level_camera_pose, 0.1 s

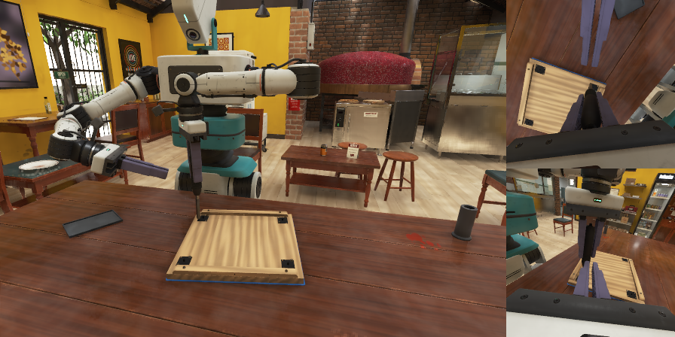R -253 258 741, 93 33 14, 15 0 -99, 7. L -166 276 768, 2 100 1, -43 0 90, 30. Base. Camera 440, 0 31 95, 100 -1 0
R437565435593533514515500401007 L458569442502600501457500590030 B500500500

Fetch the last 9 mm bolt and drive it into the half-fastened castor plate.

R437564435593533514515500401009 L458569442502600501457500590000
